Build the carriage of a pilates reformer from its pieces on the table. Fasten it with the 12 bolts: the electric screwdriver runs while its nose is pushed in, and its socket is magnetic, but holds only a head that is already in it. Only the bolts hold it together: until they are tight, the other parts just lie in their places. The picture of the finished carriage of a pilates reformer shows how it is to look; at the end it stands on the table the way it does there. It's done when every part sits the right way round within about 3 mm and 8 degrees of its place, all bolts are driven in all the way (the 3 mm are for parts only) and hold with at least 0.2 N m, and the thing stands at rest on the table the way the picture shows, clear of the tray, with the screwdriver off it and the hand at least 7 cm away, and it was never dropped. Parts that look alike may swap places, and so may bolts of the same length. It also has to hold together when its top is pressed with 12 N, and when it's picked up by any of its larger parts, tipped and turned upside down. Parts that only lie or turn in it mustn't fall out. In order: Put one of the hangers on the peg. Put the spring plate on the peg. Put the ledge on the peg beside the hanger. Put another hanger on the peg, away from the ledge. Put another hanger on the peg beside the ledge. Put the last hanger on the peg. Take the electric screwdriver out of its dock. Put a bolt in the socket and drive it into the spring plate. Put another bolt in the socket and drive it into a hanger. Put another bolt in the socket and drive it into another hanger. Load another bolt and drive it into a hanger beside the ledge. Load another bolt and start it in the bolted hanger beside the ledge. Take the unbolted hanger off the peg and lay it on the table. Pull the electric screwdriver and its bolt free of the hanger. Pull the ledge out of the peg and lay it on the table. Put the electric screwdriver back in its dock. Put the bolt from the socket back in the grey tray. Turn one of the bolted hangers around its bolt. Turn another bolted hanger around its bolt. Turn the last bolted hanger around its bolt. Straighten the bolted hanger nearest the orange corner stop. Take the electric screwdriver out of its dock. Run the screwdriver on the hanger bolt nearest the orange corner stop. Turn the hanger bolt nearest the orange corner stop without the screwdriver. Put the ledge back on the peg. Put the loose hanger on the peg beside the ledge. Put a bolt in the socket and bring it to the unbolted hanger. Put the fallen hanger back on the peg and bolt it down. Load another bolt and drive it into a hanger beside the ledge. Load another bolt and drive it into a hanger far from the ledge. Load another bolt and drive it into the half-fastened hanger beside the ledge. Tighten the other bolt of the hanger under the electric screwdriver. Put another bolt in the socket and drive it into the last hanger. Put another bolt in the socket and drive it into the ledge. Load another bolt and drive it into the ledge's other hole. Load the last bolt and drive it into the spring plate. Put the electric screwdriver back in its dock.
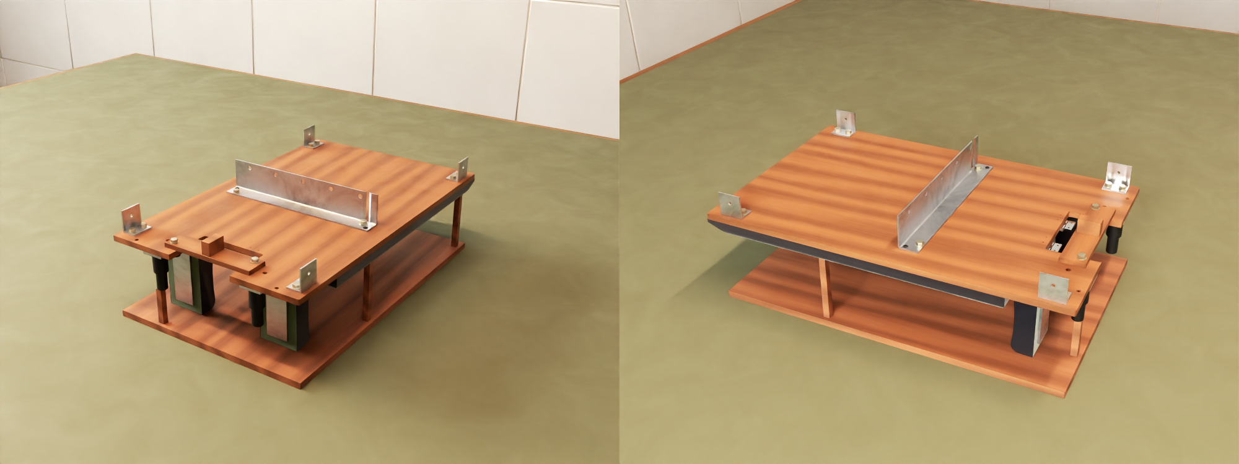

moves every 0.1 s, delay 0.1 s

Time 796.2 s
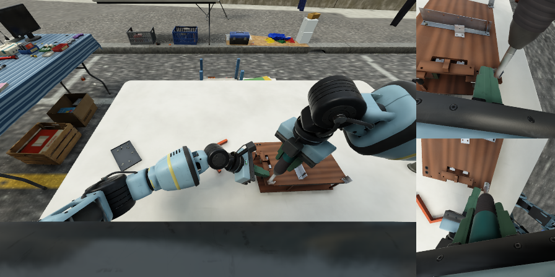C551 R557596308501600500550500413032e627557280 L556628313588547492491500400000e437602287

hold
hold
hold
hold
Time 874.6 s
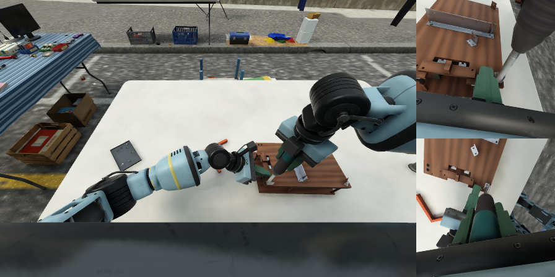C551 R556594307500600500549500413032e628545280 L557627313588547492491500400000e438601287

hold
hold
hold
hold
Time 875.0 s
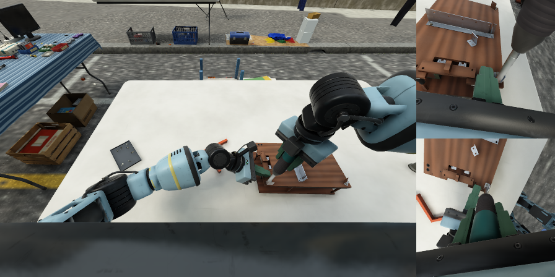C551 R556594307500600501549501413032e628545280 L557627313588547492491500400000e438601287

hold
hold
hold
hold
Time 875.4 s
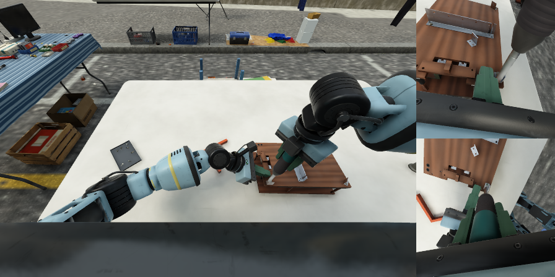C551 R557594307500600501549501413032e628545280 L557627313588547492491500400000e438601287

hold
hold
hold
hold
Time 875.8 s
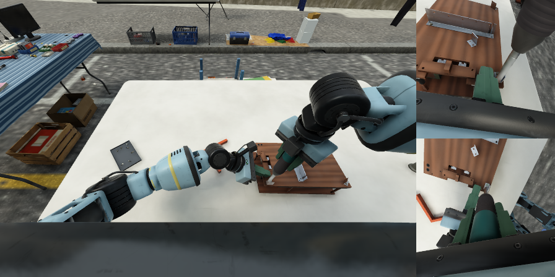C551 R557594307500600501549500413032e628545280 L557627313588547492491500400000e438601287

hold
hold
hold
hold
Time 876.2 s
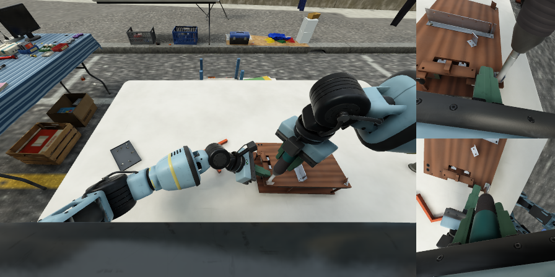C551 R557594307500600501549501413032e628545280 L557627313588547492491500400000e438601287

hold
hold
hold
hold
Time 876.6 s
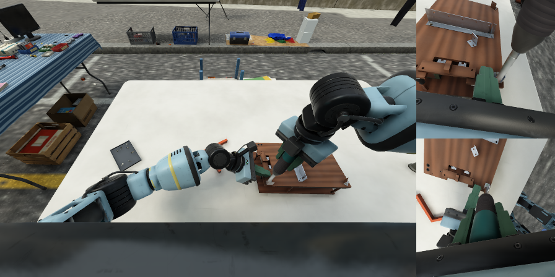C551 R556594307500600501549500413032e628545280 L557627313588547492491500400000e438601287

hold
hold
hold
hold
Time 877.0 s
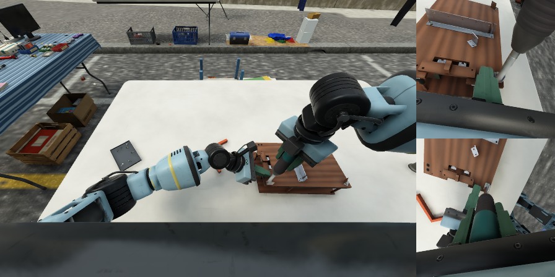C551 R556594307500600501549501413032e628545280 L557627313588547492491500400000e438601287

R500499500
R500498500
R500498500
hold
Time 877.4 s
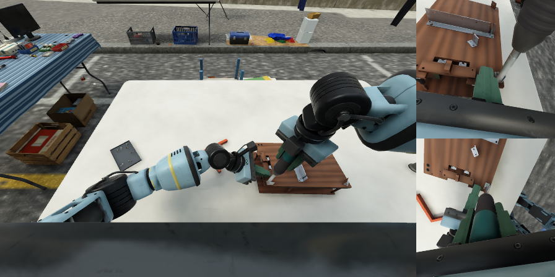C551 R557594307500600500549500413032e628545280 L557627313588547492491500400000e438601287

hold
hold
hold
hold
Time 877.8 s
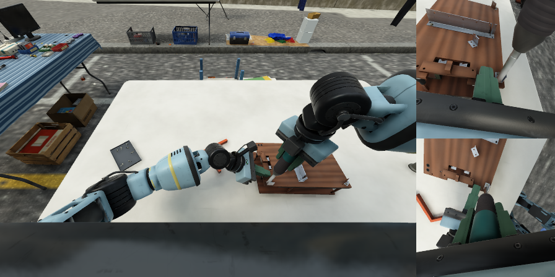C551 R557594307500600500549500413032e628545280 L557627313588547492491500400000e438601287

hold
hold
hold
hold
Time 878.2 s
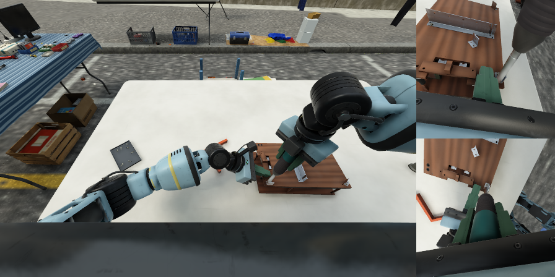C551 R557594307500600500549500413032e628545280 L557627313588547492491500400000e438601287

hold
hold
hold
hold
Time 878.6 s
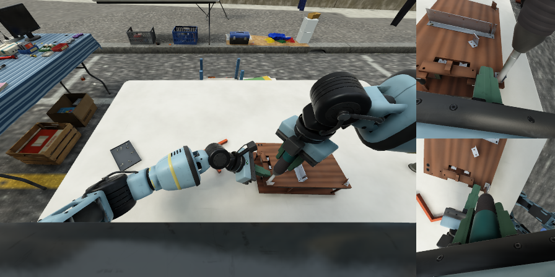C551 R557594307500600500549500413032e628545280 L557627313588547492491500400000e438601287

hold
hold
hold
R500499500500500500514
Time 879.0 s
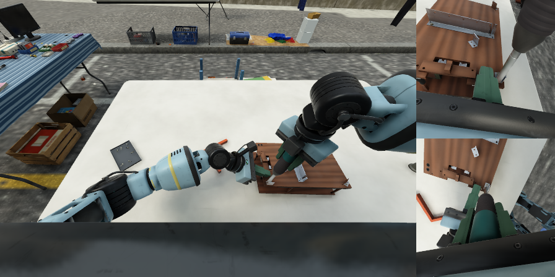C551 R556594307500600500549500413032e628545280 L557627313588547492491500400000e438601287

R500499500500500500507
hold
hold
hold
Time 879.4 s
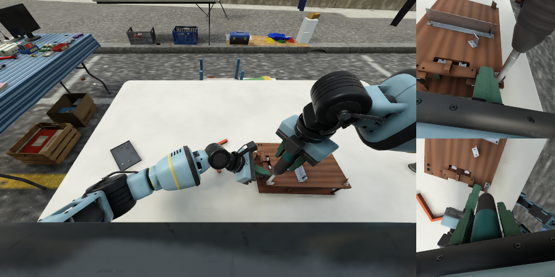C551 R557594308500600500549500413039e628545280 L557627313588547492491500400000e438601287

hold
hold
hold
hold
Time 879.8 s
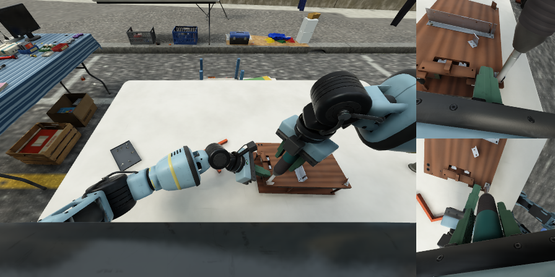C551 R557594307500600500549500413039e628545280 L557627313588547492491500400000e438601287

hold
hold
hold
hold
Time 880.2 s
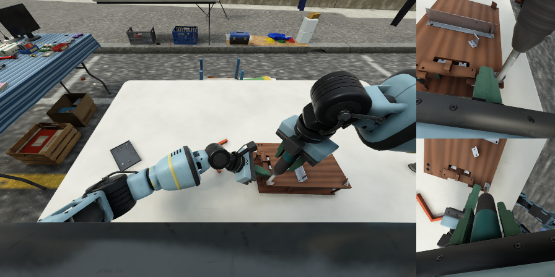C551 R557594307500600500549500413039e628545280 L557627313588547492491500400000e438601287

hold
hold
hold
hold
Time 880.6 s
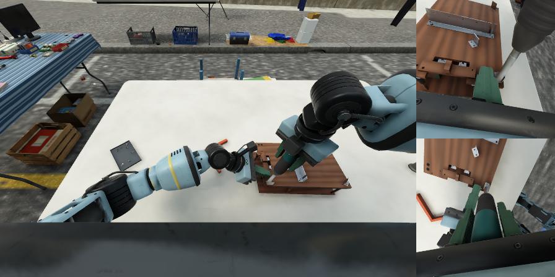C551 R557594307500600500549500413039e628545280 L557627313588547492491500400000e438601287

hold
hold
hold
hold
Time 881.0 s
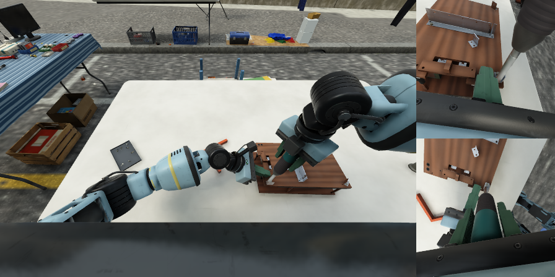C551 R557594307500600500549500413039e628545280 L557627313588547492491500400000e438601287

hold
hold
hold
hold
